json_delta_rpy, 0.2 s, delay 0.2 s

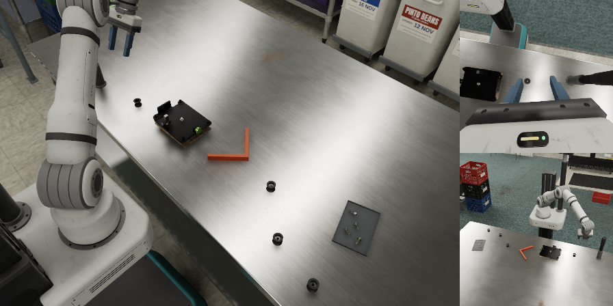R 466 427 217, -49 -6 -87, -21 98 5, 56. Base. Camera -43 -594 923, 47 46 -75, 70 -72 -1

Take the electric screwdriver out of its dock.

{"arm": {"position": {"x": -9.2, "y": 39.5, "z": 18.9}, "rotation": {"roll": 1.4, "pitch": -5.7, "yaw": 5.4}}}
